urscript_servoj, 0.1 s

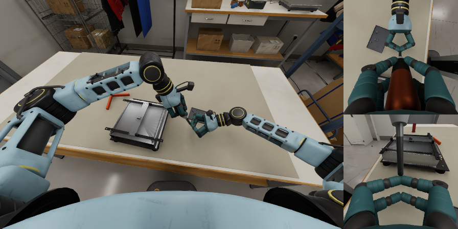R joints 34 60 -62 102 130 -47 2, 409 -94 94, 0 91 -42, 100 0 -1, 0, tips 19 -5 109, 19 5 109, -19 6 109, -19 -5 109. L joints 76 28 -73 108 89 -78 77, 409 -40 224, -3 -43 -90, -100 1 2, 11, tips 19 14 130, 19 -13 130, -19 -4 129, -19 5 129. Torso joints 682. Base. Head 0 55. Camera 126 -1 611, 57 0 -82, 0 -100 0
servoj([0.5892, 1.0434, -1.0799, 1.7881, 2.2646, -0.8243, 0.0280]) # right
rq_move(255) # right
set_thumb([0.019, -0.005, 0.109]) # right
set_index([0.019, 0.005, 0.109]) # right
set_middle([-0.019, 0.006, 0.109]) # right
set_ring([-0.019, -0.005, 0.109]) # right
servoj([1.3347, 0.4898, -1.2821, 1.8882, 1.5483, -1.3611, 1.3450]) # left
rq_move(230) # left
set_thumb([0.019, 0.014, 0.130]) # left
set_index([0.019, -0.013, 0.130]) # left
set_middle([-0.019, -0.004, 0.129]) # left
set_ring([-0.019, 0.005, 0.129]) # left
set_torso([0.682])
set_base([0.000, 0.000, 0.0000])
set_head([-0.0007, 0.9613])

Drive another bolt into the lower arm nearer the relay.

servoj([0.5932, 1.0424, -1.0816, 1.7937, 2.2592, -0.8209, 0.0376]) # right
set_thumb([0.019, -0.001, 0.106]) # right
set_index([0.019, -0.002, 0.105]) # right
set_middle([-0.019, -0.002, 0.104]) # right
set_ring([-0.019, 0.002, 0.104]) # right
servoj([1.3344, 0.4887, -1.2830, 1.8874, 1.5485, -1.3610, 1.3455]) # left
rq_move(255) # left
set_thumb([0.016, -0.003, 0.122]) # left
set_index([0.028, 0.012, 0.116]) # left
set_middle([-0.009, 0.027, 0.105]) # left
set_ring([-0.018, -0.029, 0.100]) # left
set_base([0.000, 0.000, -0.0002])
